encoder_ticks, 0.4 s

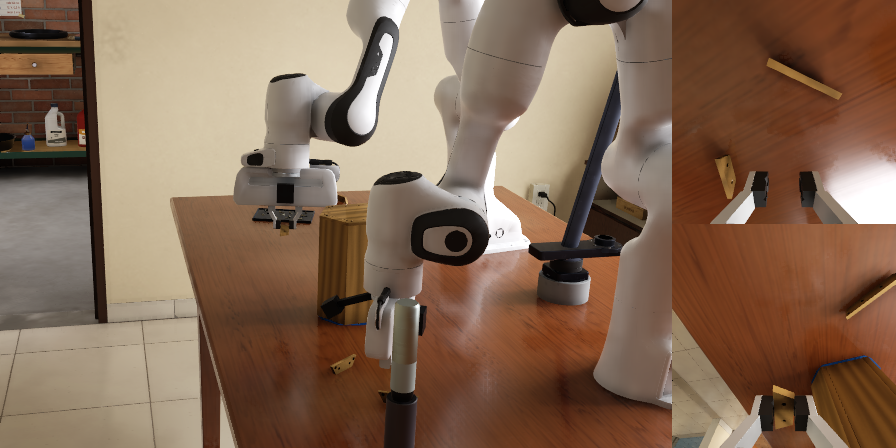R joints 10 14 13 136 7 26 -61, 538 -144 135, 4 13 -99, -98 21 -1, 16. L joints -2 16 10 153 -14 11 -8, 458 282 47, 0 0 -100, -49 -87 0, 26. Camera 859 1435 626, -25 -92 -29, -97 25 3
2166,2204,2196,3595,2132,2346,1351,16,2021,2229,2165,3794,1885,2175,1954,26

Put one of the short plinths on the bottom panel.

2186,2029,2221,3645,2166,2462,1438,0,2021,2229,2165,3794,1885,2175,1954,26
